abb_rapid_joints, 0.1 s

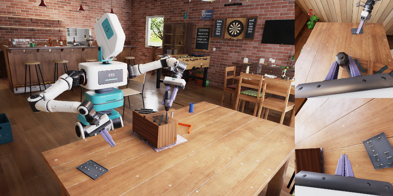R joints 58 60 -60 100 -90 67 55, 512 -220 873, 22 46 -86, -31 -80 -51, 2. L joints 115 35 -110 72 -45 66 134, 592 114 1067, 15 -55 -82, -96 -26 0, 34. Torso joints 339. Base. Camera 1385 -744 1457, -72 63 -30, 65 76 4
T_ROB_R: MoveAbsJ [57.8,59.6,-60.4,100.2,-89.8,67.1,54.8], vmax, fine, tool0;
T_ROB_R: g_MoveTo 1.6;
T_ROB_L: MoveAbsJ [114.7,35.1,-110.5,71.7,-45.0,65.8,133.5], vmax, fine, tool0;
T_ROB_L: g_MoveTo 34.2;
Set_torso [339.2];
Set_base [0.0,0.0,0.0];

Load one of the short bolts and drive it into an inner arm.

T_ROB_R: MoveAbsJ [56.0,59.9,-58.9,102.0,-87.9,63.2,47.2], vmax, fine, tool0;
T_ROB_R: g_MoveTo 0.0;
T_ROB_L: MoveAbsJ [114.3,35.1,-110.5,71.8,-45.0,65.4,133.3], vmax, fine, tool0;
T_ROB_L: g_MoveTo 24.3;
